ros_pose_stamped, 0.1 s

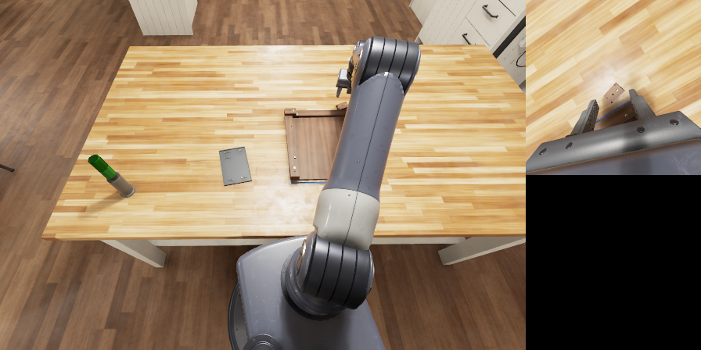R 664 -341 835, 28 -16 -95, -45 -89 1, 58. Base. Camera 8 137 1481, 50 -11 -86, -22 -98 0
pose: {position: {x: 0.6644, y: -0.3413, z: 0.8355}, orientation: {x: 0.959, y: -0.230, z: 0.157, w: 0.044}}
gripper: {position: 0.0578}
base: {forward: 0.0000, left: 0.0000, turn_left: 0.000}

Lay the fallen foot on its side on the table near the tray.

pose: {position: {x: 0.6669, y: -0.3383, z: 0.8334}, orientation: {x: 0.910, y: -0.382, z: 0.139, w: 0.087}}
gripper: {position: 0.0528}
base: {forward: 0.0000, left: 0.0001, turn_left: 0.000}
